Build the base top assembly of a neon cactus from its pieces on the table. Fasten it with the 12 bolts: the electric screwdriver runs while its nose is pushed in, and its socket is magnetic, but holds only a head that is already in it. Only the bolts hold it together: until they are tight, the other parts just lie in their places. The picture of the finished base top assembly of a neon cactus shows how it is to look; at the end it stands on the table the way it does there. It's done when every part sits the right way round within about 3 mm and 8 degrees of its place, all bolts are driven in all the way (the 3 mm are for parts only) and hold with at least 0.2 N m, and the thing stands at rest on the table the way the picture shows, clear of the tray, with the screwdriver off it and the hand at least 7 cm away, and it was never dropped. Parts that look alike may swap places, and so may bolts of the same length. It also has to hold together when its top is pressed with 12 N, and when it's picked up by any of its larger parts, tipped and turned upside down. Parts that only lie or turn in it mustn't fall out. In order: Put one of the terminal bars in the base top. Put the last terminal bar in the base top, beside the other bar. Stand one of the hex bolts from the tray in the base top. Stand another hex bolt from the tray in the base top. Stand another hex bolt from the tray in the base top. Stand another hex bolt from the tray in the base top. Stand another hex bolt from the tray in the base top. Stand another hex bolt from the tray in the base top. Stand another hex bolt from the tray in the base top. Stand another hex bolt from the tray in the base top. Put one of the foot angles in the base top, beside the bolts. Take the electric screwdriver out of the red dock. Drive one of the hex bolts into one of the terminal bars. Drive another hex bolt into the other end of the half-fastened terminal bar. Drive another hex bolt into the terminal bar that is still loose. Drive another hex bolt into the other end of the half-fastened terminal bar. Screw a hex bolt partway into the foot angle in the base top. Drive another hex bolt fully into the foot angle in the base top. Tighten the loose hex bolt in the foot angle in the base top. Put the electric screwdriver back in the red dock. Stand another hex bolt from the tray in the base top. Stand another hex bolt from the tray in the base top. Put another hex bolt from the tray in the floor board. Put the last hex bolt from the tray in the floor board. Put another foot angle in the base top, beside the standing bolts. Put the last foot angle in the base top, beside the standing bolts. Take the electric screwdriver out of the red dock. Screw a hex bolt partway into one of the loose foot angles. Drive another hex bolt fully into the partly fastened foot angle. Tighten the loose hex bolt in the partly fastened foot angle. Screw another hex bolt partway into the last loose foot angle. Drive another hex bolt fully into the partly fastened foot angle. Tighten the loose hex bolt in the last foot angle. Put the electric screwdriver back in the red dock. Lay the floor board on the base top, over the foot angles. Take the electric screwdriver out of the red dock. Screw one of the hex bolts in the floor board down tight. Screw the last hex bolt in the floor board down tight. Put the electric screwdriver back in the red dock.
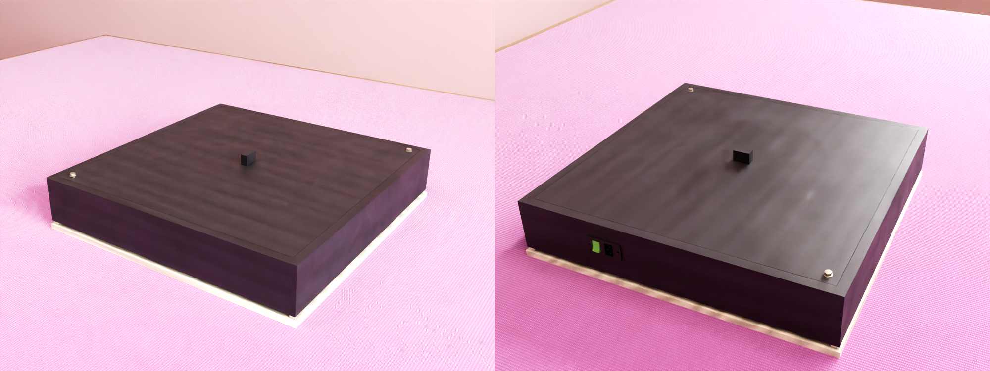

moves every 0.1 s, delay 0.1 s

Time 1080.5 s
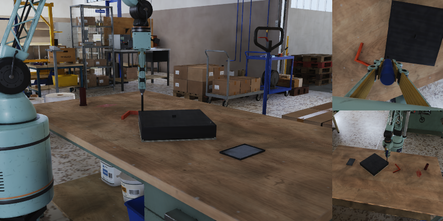C512 R470555641500600500513500401031e399385600

hold
hold
hold
hold
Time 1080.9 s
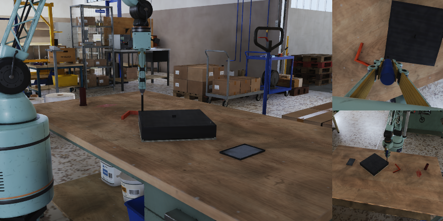C512 R470554641500600500513500401031e399385600

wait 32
R500497501
R500486501
R506478497
R518475487
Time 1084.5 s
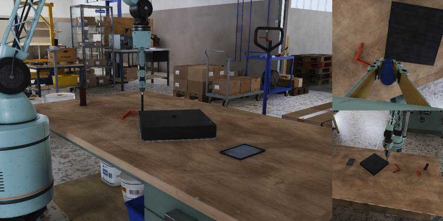C512 R470551641501600500513500401031e395384598

R531482478
R539492472
R542498469
R541500468
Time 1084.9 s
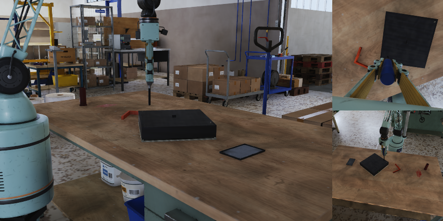C512 R484545632499600502513502401031e402386593

R540500468
R541501468
R543501468
R543501468
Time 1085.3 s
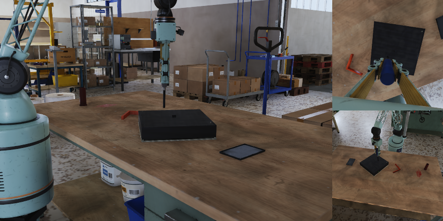C512 R502545618499600502513502401031e414390589

R543501468
R542499469499501498500
R543497469
R543497468
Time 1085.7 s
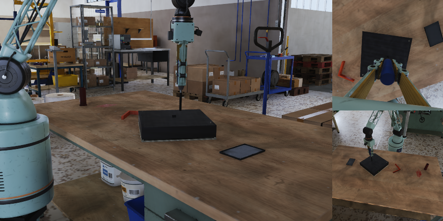C512 R520545604499600502512502401031e426395584

R543498467
R542499467
R539501468
R535504473
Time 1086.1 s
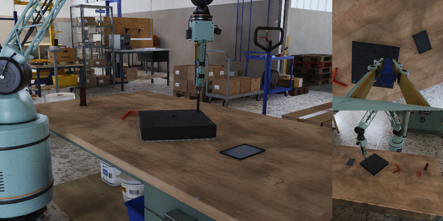C512 R538544590499600502512502401031e438402578

R527509481
R517512489
R508511496
hold
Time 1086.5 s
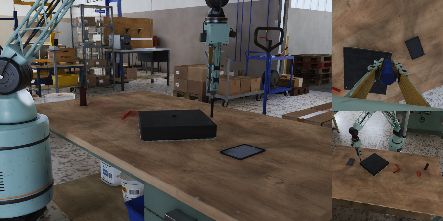C512 R548548582499600502512502401031e445407575

hold
hold
hold
hold
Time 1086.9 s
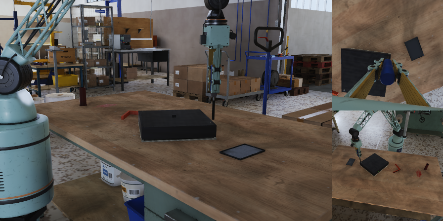C512 R548549582501600501512501401031e444407576

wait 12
R499500500
R496504499
R494507499
R495507500
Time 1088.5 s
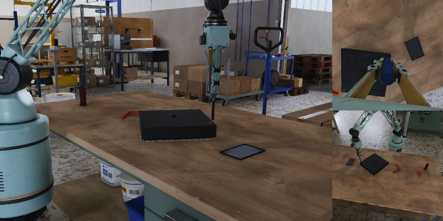C512 R547550582501600501512501401031e444407576

R498504500
R500503500
R501505500
hold
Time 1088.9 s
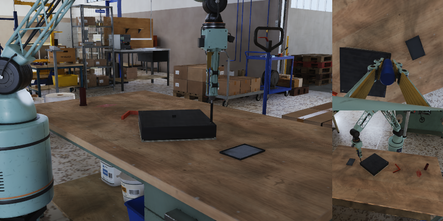C512 R546552582501600501512501401031e445407576

hold
hold
hold
hold
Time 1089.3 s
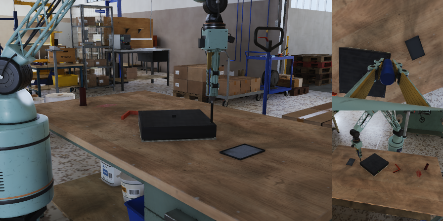C512 R546552582501600500512499401031e445407576

hold
hold
hold
hold
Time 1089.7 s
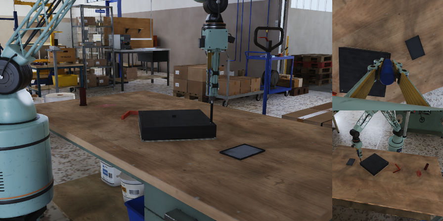C512 R546552582500600500512500401031e445407576

R500503501
R500504501
hold
hold
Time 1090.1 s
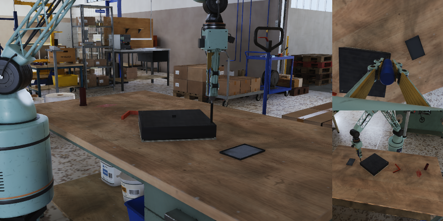C512 R546553582500600500512500401031e445407576

hold
hold
hold
hold
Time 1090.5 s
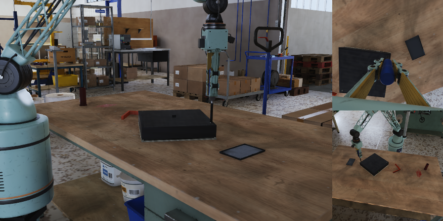C512 R546553582500600500512500401031e445407576

R500504500
hold
hold
hold
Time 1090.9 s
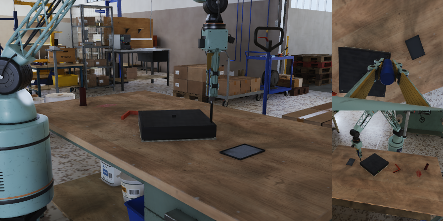C512 R546553582500600500512500401031e445408576

hold
hold
hold
hold
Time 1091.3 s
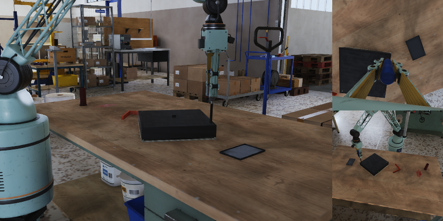C512 R546553582501600501512501401031e445407576

hold
R500503500
hold
hold
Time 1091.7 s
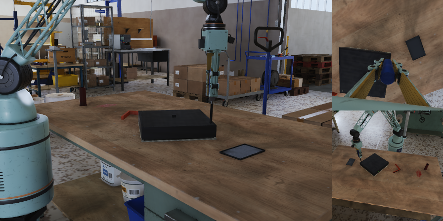C512 R546553582501600501512501401031e445407576

R500503500
hold
hold
R500504500
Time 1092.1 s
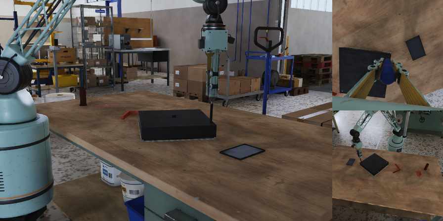C512 R546553582501600501512501401031e445407576

hold
R500503500
hold
hold
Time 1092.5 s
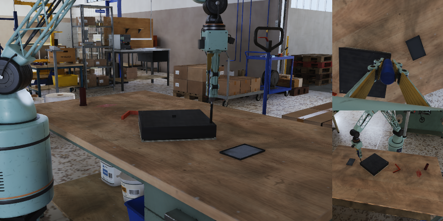C512 R546553582501600501512501401031e445407576

hold
hold
hold
hold
